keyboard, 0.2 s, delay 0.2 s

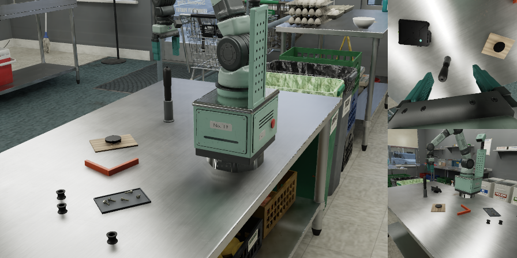R -115 410 1953, 1 100 2, -68 2 -74, 94. Camera 713, -1 35 94, 100 2 0

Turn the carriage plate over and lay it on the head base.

> d31 w9 i1 e8 l1
